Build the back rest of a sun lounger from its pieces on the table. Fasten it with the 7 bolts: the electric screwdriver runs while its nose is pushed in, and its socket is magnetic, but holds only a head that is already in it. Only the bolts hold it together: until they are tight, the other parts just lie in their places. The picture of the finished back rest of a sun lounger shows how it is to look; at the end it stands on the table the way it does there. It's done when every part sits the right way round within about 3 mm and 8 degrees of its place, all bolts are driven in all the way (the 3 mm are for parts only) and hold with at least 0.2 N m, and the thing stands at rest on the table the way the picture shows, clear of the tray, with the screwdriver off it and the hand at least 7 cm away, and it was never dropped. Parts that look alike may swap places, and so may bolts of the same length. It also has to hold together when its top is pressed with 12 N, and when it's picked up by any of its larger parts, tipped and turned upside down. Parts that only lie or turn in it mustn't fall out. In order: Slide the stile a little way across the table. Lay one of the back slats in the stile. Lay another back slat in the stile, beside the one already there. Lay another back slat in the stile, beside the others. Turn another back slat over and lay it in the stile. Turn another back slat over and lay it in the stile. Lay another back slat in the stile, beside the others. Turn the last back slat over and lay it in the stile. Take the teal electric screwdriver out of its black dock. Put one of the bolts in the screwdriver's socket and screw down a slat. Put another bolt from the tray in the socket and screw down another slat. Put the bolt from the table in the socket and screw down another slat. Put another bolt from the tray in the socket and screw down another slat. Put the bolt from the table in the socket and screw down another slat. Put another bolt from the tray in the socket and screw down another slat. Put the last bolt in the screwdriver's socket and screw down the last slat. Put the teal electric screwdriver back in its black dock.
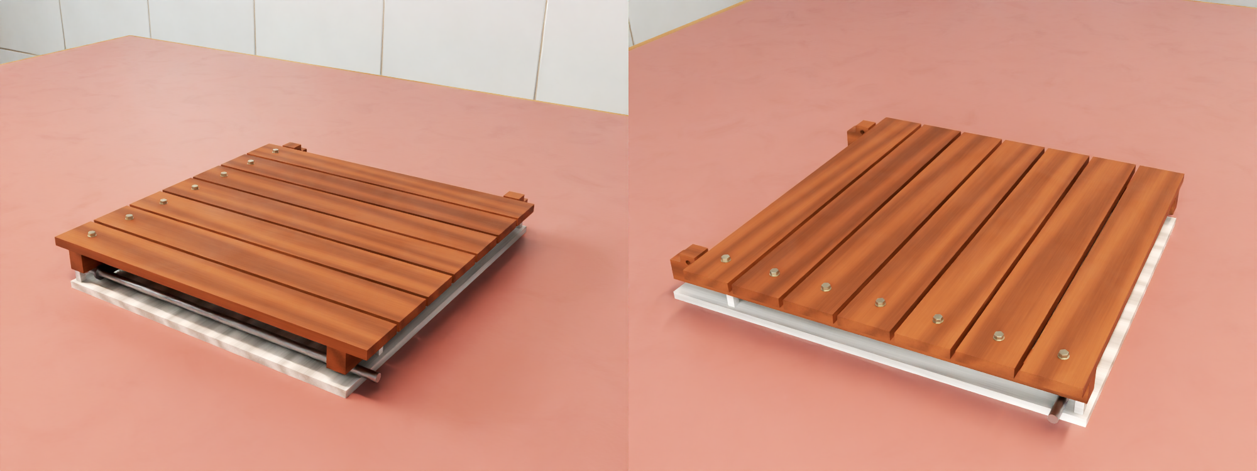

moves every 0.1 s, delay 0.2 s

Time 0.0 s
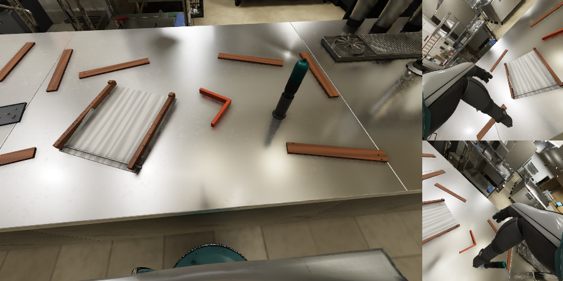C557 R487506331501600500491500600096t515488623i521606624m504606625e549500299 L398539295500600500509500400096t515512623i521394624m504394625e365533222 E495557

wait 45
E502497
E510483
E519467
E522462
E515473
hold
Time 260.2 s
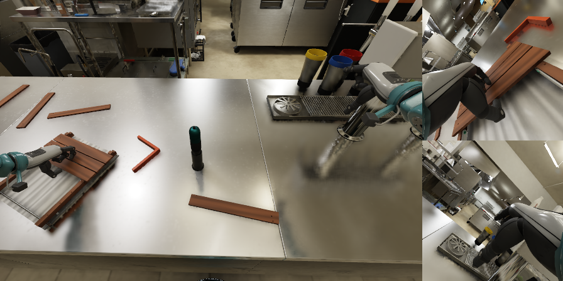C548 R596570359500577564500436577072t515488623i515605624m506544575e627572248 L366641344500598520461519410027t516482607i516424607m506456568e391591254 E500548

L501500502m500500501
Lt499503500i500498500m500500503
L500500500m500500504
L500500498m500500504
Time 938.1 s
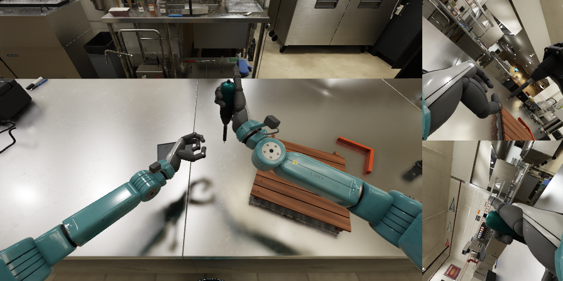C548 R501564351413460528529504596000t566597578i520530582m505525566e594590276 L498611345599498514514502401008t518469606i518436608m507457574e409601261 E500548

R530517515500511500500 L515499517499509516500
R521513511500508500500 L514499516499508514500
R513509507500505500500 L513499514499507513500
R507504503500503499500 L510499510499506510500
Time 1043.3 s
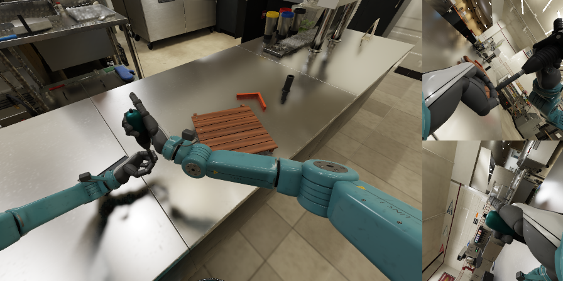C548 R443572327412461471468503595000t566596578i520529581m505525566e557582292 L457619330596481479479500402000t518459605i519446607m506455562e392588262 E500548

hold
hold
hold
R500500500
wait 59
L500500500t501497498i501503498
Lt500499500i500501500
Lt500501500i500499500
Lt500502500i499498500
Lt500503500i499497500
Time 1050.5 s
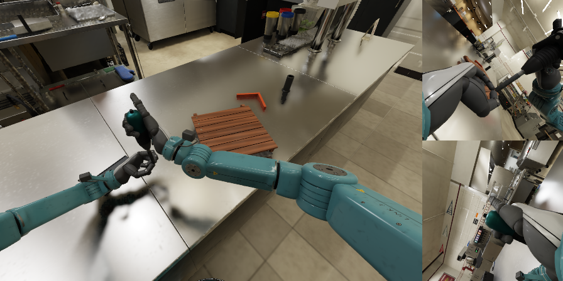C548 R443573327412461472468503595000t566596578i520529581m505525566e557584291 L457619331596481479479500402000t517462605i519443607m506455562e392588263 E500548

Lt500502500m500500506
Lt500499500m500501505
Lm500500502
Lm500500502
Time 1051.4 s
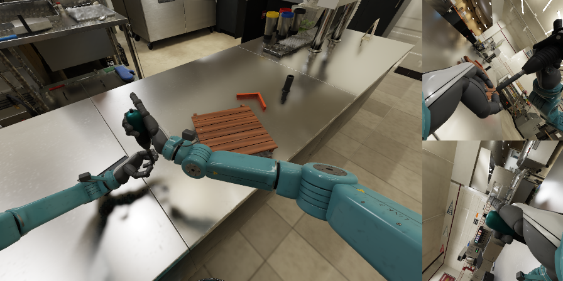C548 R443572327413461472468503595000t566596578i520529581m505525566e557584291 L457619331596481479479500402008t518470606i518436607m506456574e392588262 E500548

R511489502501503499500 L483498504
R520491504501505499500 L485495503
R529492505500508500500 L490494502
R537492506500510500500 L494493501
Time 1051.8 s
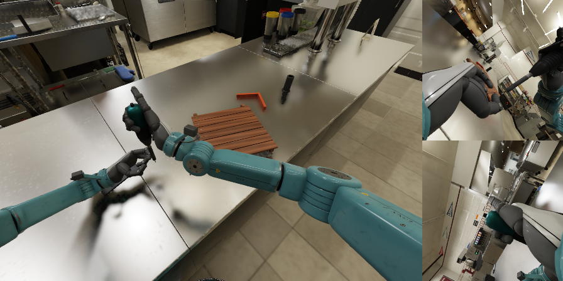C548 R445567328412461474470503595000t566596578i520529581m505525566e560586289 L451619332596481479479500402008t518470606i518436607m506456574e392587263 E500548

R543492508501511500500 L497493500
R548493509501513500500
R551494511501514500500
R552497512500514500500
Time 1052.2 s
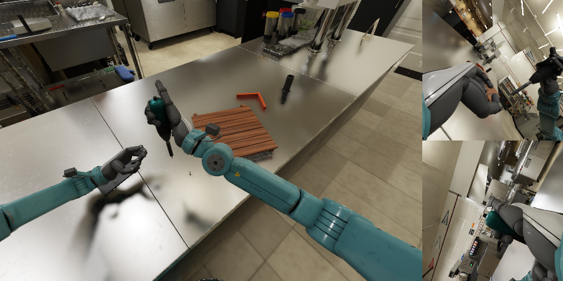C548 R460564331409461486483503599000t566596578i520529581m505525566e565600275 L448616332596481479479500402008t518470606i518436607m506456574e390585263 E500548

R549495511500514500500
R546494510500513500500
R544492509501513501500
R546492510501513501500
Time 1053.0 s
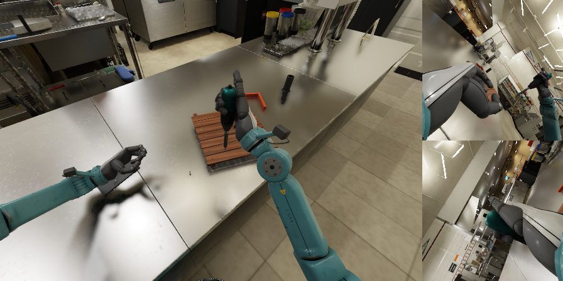C548 R501560341411461522523502597000t566596578i520529581m505525566e562613247 L448616332596481479479500402008t518470606i518436607m506456574e390585263 E500548

R545493510501513500500
R538494509501511500500
R529495508500509500500
R520496505500506500500
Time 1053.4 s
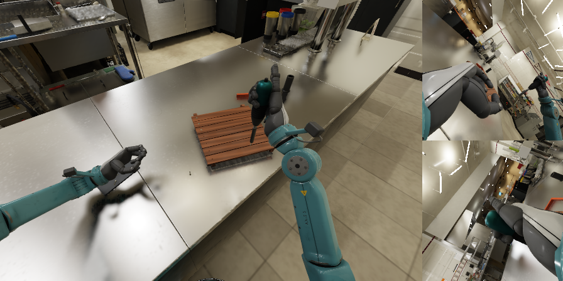C548 R522558346417460538541502591000t566596578i520529581m505525566e561614244 L448616332596481479479500402008t518470606i518436607m506456574e390585263 E500548

R512497503500504500500
R506498501
hold
hold
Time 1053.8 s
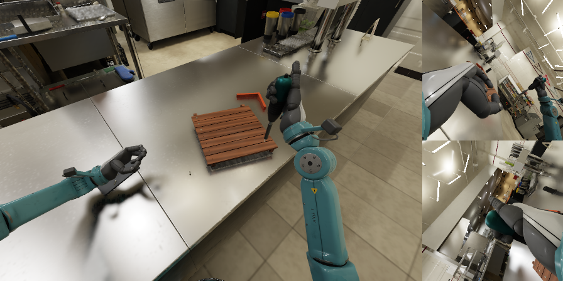C548 R532557349421460546550501587000t566596578i520529581m505525566e561614244 L448616332596481479479500402008t518470606i518436607m506456574e390585263 E500548

hold
hold
hold
hold
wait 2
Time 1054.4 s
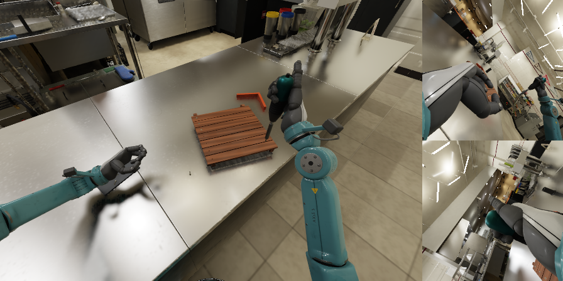C548 R532556349421460546550502586000t566596578i520529581m505525566e561614244 L448616332596481479479500402008t518470606i518436607m506456574e390585263 E500548

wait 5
B501498503
B505491513
B512481529
R502500501499500500500 B518471545
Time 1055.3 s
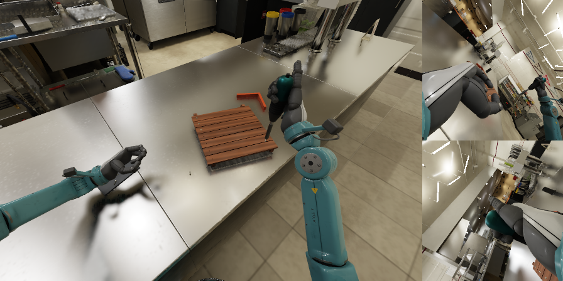C548 R532556349421460546550502587000t566596578i520529581m505525566e561614244 L448616332596481479479500402008t518470606i518436607m506456574e390585263 E500548

B523463557
R500500500 B526459564
B527459564
B525462560
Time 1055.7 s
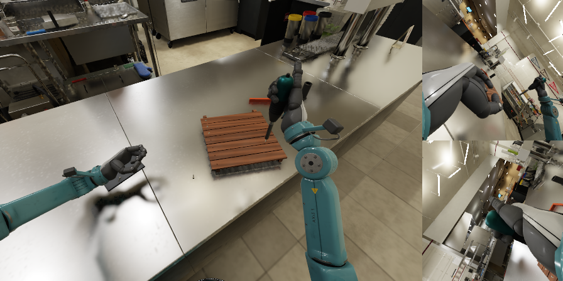C548 R532556349421460547550502586000t566596578i520529581m505525566e560614244 L448616332596481479479500402008t518470606i518436607m506456574e390585263 E500548

B521468551
B515476537
B508487521
B502494510
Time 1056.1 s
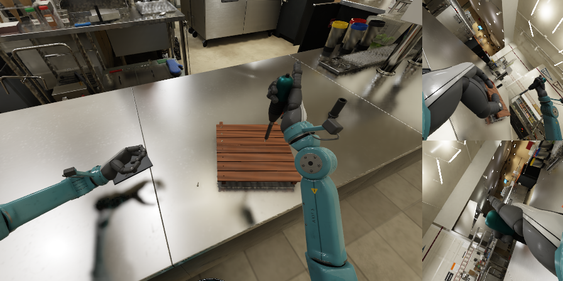C548 R532557349421460547550502587000t566596578i520529581m505525566e561614246 L447616332596482480479500402008t518470606i518436607m506456574e390585262 E500548

B501490514
B504478530
R503500501 B507466546
B510457557
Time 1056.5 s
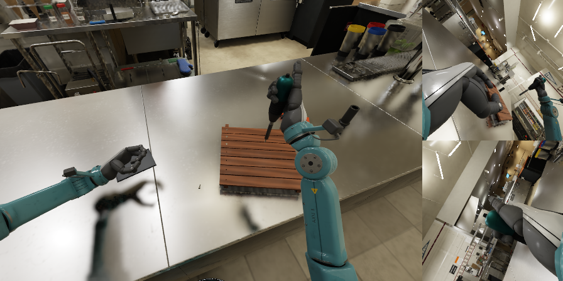C548 R532556349421460547550502587000t566596578i520529581m505525566e561614244 L448616333596481479479500402008t518470606i518436607m506456574e391585263 E500548

B511452564
B511452565
B510456559
B509464549
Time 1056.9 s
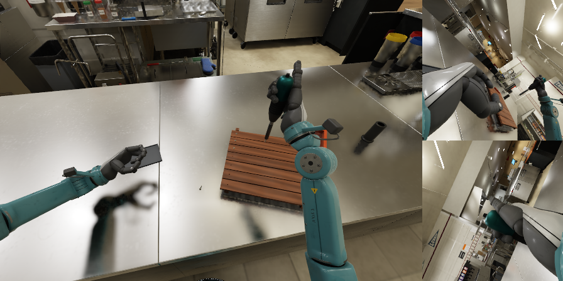C548 R532556349421460547550502586000t566596578i520529581m505525566e560614244 L448616332596481479479500402008t518470606i518436607m506456574e390585263 E500548

B506474536
B503486520
hold
hold
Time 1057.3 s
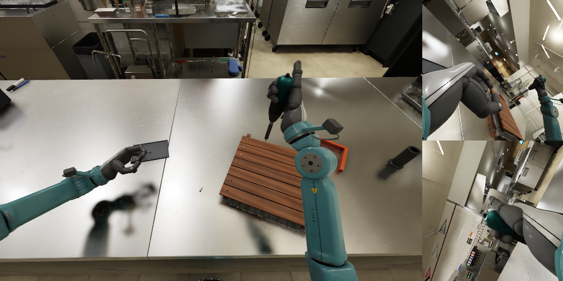C548 R532556349421460547550502587000t566596578i520529581m505525566e560614244 L447616332596482480479500402008t518470606i518436607m506456574e389585263 E500548

hold
hold
hold
hold
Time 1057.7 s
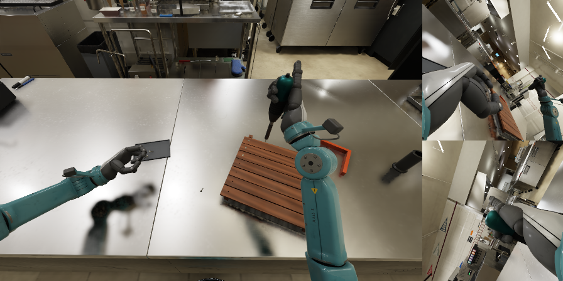C548 R532556349421460547550502587000t566596578i520529581m505525566e560614244 L448616332596481479479500402008t518470606i518436607m506456574e390585263 E500548

hold
hold
hold
hold
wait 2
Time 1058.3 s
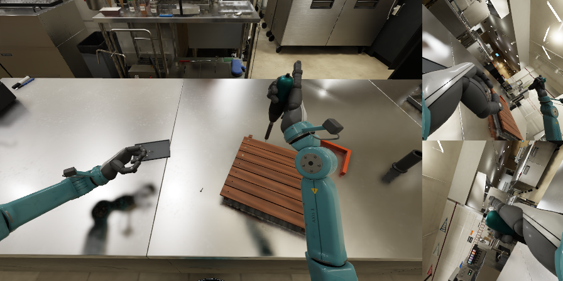C548 R532556349421460547550502586000t566596578i520529581m505525566e560614244 L448616332596481479479500402008t518470606i518436607m506456574e390585263 E500548

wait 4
R498502500 L503500501500500501500
R496506500 L509501503501501502500
R493512501 L517501506502501504500
R491518502 L525502509502502507500
R487525503 L534503512502502510500
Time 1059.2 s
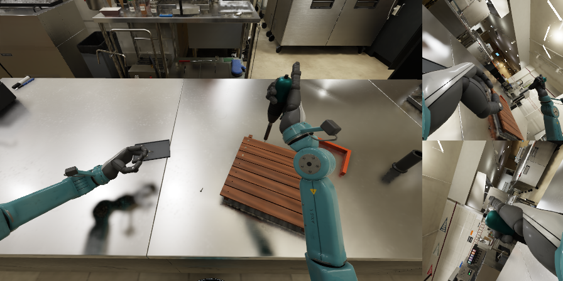C548 R531558349421460547550502587000t566596578i520529581m505525566e560614243 L449616333596483479479500402008t518470606i518436607m506456574e390585264 E500548

R483533504 L543504514503503511500
R480538504 L547505514504503512500
R480539504 L546505515504503513500
R482534503499500499500 L545505515504503513500
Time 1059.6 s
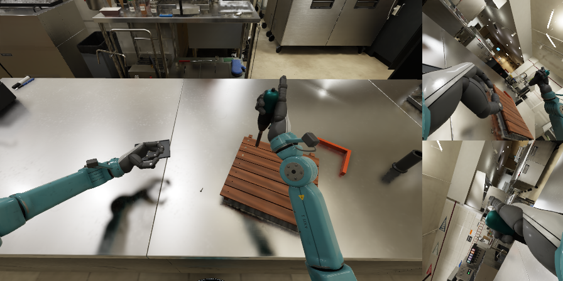C548 R526568350421460547550502587000t566596578i520529581m505525566e564615241 L463618338597496475475501403008t518470606i518436607m506456574e394584269 E500548

R485528503 L546504516504503513500
R489520502 L548504517504503513500
R493514501 L548505517504503513500
R496508500 L543505516503502512500
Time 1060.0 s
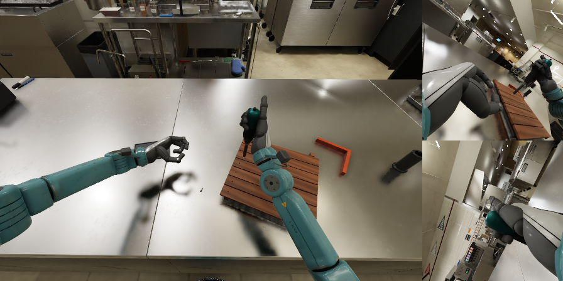C548 R519582351421460547550502586000t566596578i520529581m505525566e569614243 L481621343595512471471501404008t518470606i518436607m506456574e403583279 E500548

L536503513503502510500
L527502509503501508500
L518502506502501506500
L509502504
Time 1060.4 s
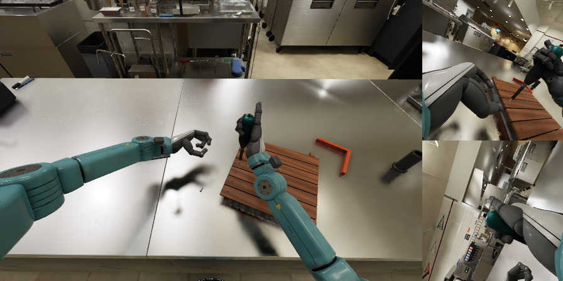C548 R516587351421460547550503586000t566596578i520529581m505525566e570614244 L499624350590530468466500406008t518470606i518436607m506456574e416580289 E500548

L504501502500500501500
hold
hold
hold
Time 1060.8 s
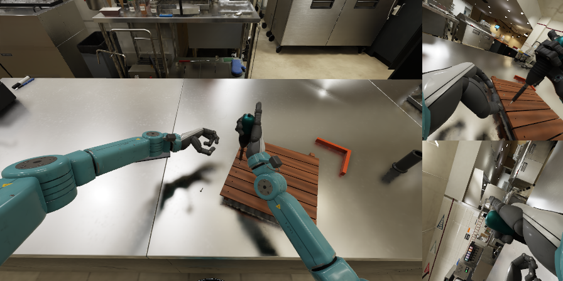C548 R516587351421460547550503586000t566596578i520529581m505525566e570614244 L506625352587537467465500406008t518470606i518436607m506456574e421578291 E500548

hold
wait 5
Lt500502502i500498504m500500502
Lt500509511i498488513m499499514
Lt501525518i498473517m498482538
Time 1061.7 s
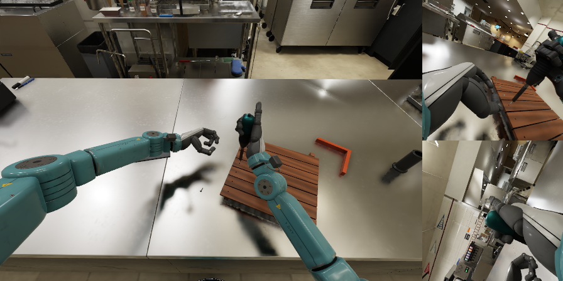C548 R516587351421460547550503586000t566596578i520529581m505525566e570614244 L506625352587537468465500406008t518470606i518436608m506456574e421578291 E500548

Lt501535514i502465511m498451547
Lt500530506i504474503m499442533
Lt497517499i503490499m500456511
Lt497508498i503496499m500480500
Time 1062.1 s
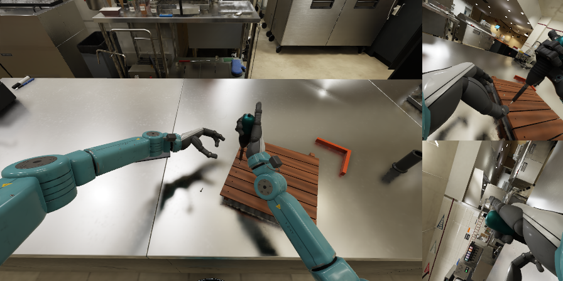C548 R516587351421460547550503586000t566596578i520529581m505525566e570614244 L506625352587537468465500406071t519500625i517402626m504425622e421578291 E500548

hold
hold
Lm500499500
hold
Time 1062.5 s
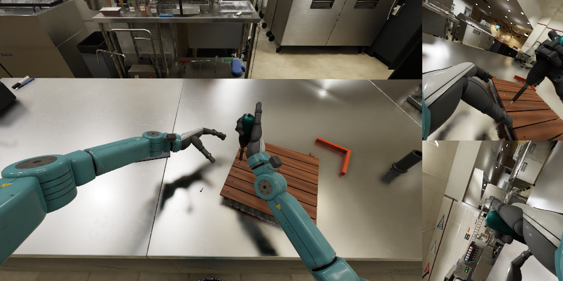C548 R516587351421460547550503586000t566596578i520529581m505525566e570614244 L506625352587537468465500406096t516512623i521394624m504394625e421578291 E500548

hold
hold
hold
hold
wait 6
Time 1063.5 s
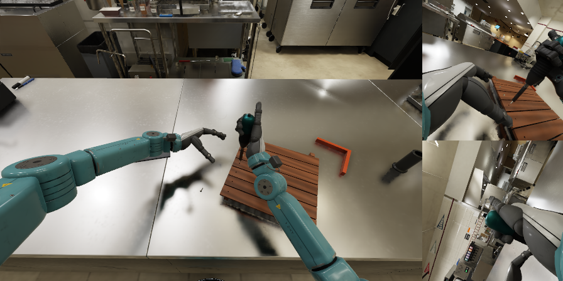C548 R516587351421460547550503586000t566596578i520529581m505525566e570614244 L506625352587537468465500406096t516512623i521394624m504394625e421578291 E500548

hold
hold
hold
hold
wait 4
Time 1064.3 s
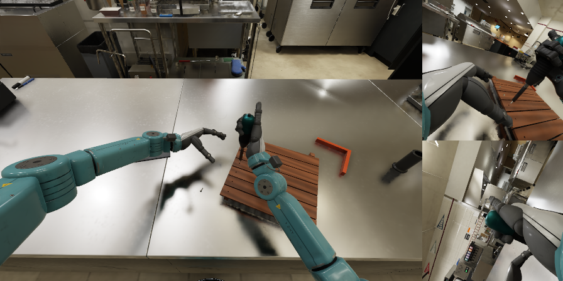C548 R516587351421460547550503586000t566596578i520529581m505525566e570614244 L506625352587537468465500406096t516512623i521394624m504394625e421578291 E500548

hold
hold
hold
hold
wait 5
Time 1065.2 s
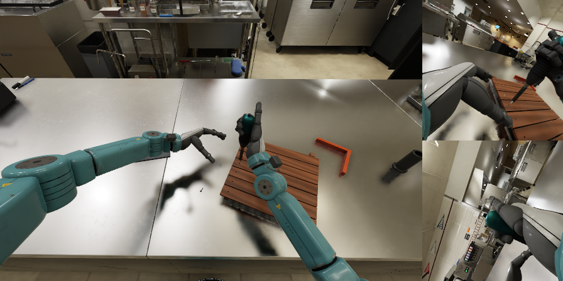C548 R516587351421460547550503586000t566596578i520529581m505525566e570614244 L506625352587537468465500406096t516512623i521394624m504394625e421578291 E500548

hold
hold
hold
hold
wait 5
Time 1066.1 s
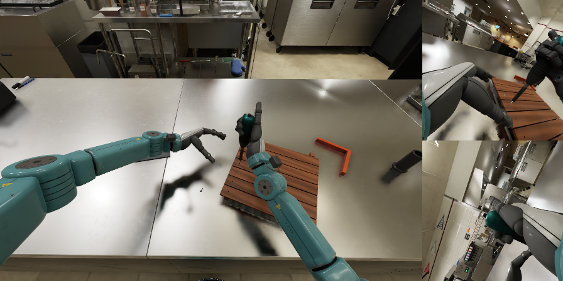C548 R516587351421460547550503586000t566596578i520529581m505525566e570614244 L506625352587537468465500406096t516512623i521394624m504394625e421578291 E500548

hold
hold
hold
hold
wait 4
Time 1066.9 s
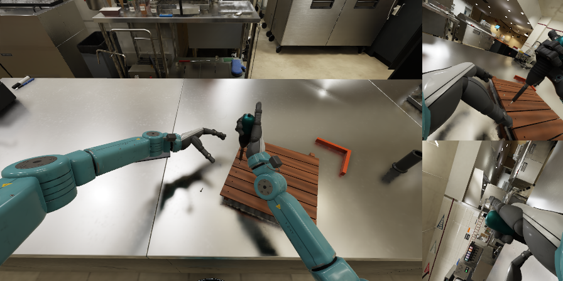C548 R516587351421460547550503586000t566596578i520529581m505525566e570614244 L506625352587537468465500406096t516512623i521394624m504394625e421578291 E500548

hold
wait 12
R500500500
R500501500
hold
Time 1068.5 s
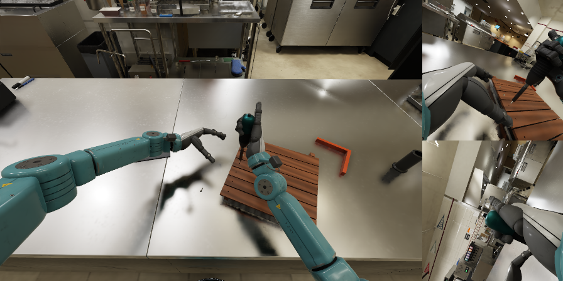C548 R516587351421460547550503586000t566596578i520529581m505525566e570614244 L506625352587537468465500406096t516512623i521394624m504394625e421578291 E500548

R500501501
hold
hold
R500501500
